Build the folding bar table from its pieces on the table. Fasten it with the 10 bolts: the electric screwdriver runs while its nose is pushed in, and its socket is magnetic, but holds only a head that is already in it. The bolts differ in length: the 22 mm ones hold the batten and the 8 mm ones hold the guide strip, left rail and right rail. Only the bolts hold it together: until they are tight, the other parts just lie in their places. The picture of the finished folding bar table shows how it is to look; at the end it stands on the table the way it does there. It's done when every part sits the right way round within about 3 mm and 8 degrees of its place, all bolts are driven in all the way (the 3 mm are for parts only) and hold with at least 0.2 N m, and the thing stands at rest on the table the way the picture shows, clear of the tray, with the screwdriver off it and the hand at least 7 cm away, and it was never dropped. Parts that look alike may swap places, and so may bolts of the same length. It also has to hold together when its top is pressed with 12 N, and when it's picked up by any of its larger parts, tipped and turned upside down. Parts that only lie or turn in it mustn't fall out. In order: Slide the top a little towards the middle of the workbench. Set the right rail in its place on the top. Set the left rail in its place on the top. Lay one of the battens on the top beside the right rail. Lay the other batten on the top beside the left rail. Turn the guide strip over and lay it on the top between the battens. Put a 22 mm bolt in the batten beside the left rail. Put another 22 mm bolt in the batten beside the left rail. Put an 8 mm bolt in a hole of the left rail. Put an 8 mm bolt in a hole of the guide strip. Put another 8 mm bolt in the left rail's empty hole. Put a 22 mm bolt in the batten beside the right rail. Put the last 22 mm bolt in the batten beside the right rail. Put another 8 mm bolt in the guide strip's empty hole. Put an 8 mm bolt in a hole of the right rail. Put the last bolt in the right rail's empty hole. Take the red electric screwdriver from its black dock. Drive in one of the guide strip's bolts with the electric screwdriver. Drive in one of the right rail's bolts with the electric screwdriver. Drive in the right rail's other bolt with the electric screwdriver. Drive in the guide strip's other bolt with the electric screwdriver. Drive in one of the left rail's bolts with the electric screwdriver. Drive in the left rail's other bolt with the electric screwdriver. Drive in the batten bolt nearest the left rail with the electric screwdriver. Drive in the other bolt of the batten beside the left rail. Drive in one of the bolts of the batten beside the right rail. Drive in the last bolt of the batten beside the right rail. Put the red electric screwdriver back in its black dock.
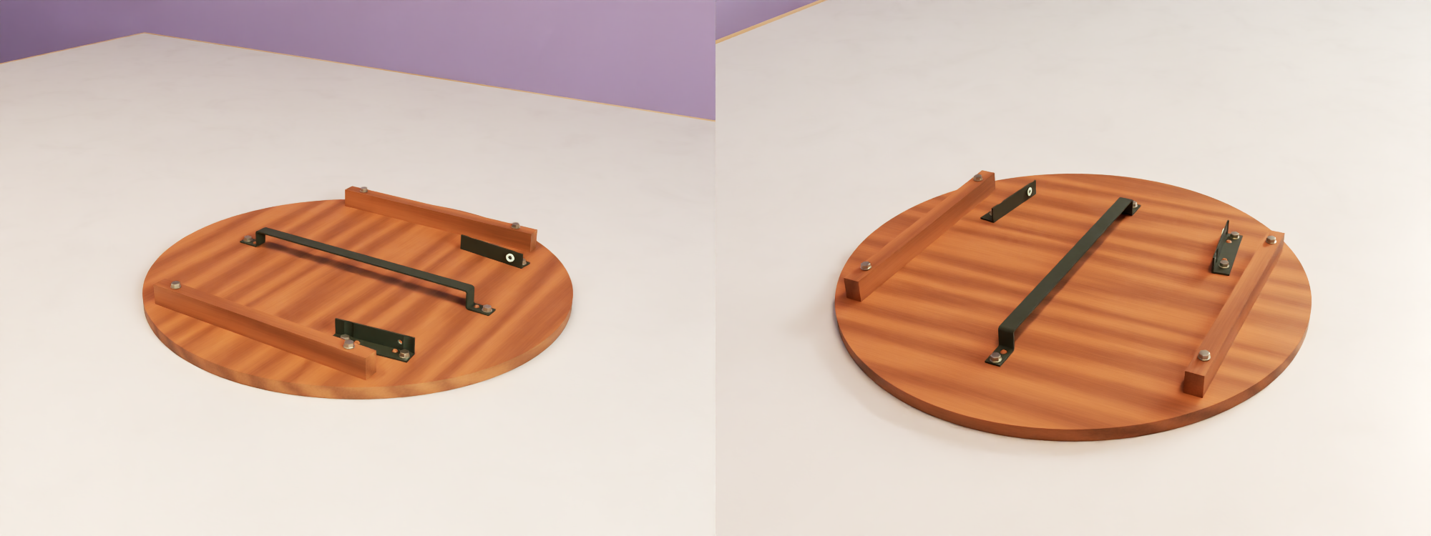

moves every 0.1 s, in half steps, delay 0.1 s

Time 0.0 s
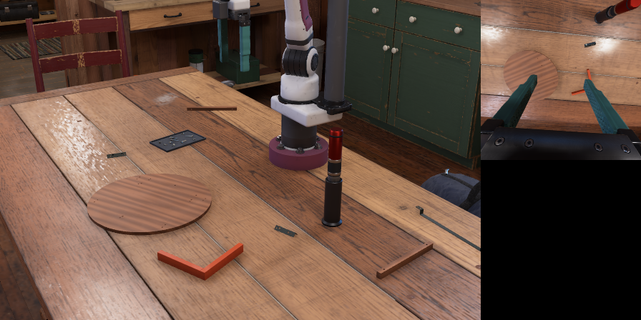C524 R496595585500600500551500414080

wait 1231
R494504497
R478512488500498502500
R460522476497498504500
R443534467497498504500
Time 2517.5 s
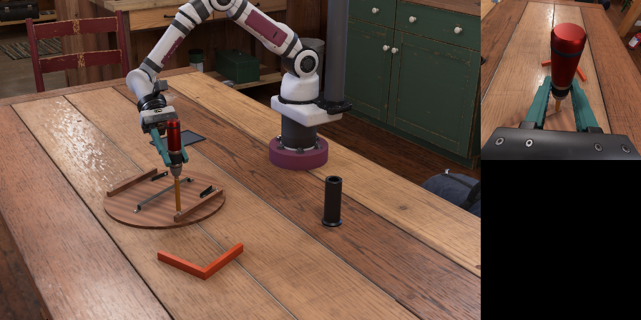C524 R463646569539553425411500454030

R500508500
hold
hold
hold
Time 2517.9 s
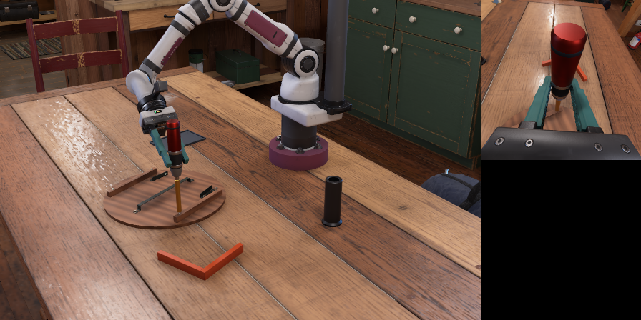C524 R463647569540553425411501454030

hold
hold
R500506500
hold
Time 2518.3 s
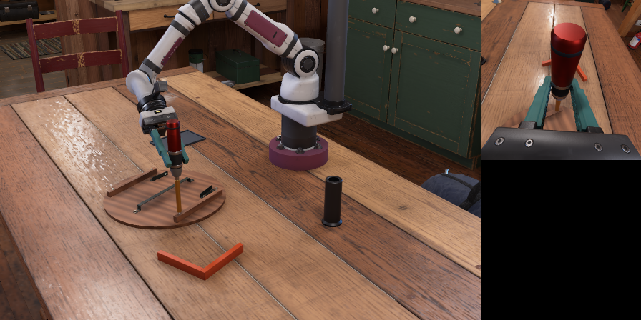C524 R463647569540553425411501454030

hold
R502506498
hold
hold
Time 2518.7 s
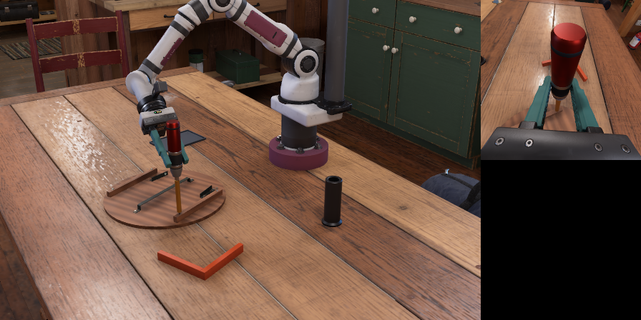C524 R463647569540553425411501454030

hold
hold
hold
hold
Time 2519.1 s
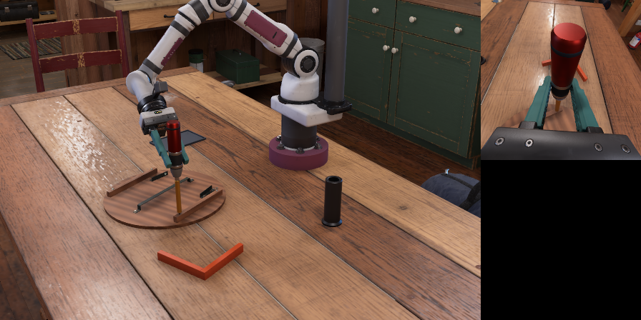C524 R463647569540553425411500454030

hold
hold
hold
hold
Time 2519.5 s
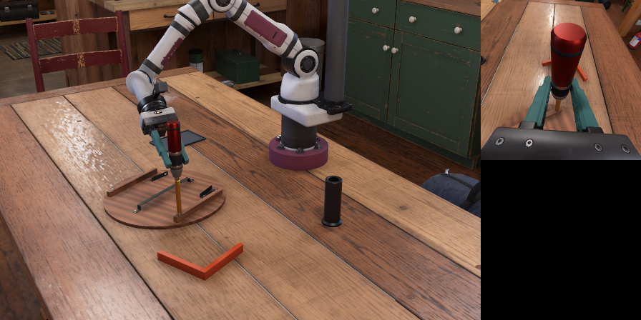C524 R463647569540553425411500454030

hold
hold
hold
hold
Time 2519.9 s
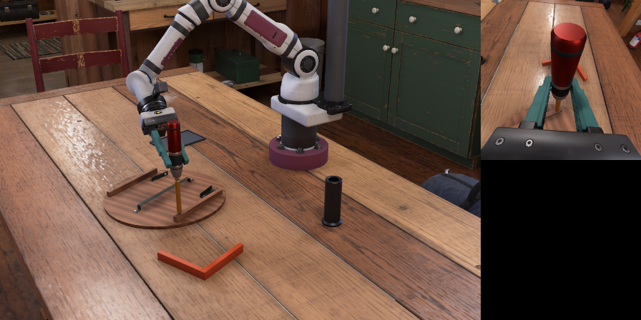C524 R463647569540553425411500454030

hold
R500504500
hold
hold
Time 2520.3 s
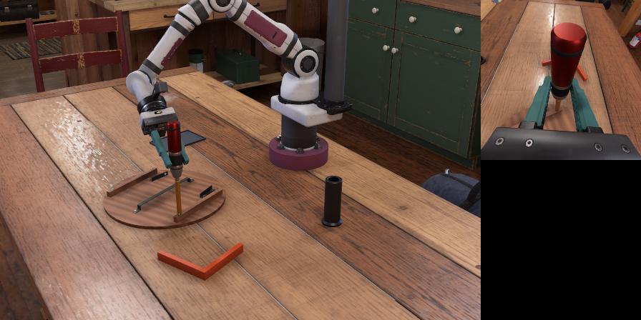C524 R463647569540553425411500453030

hold
hold
hold
hold
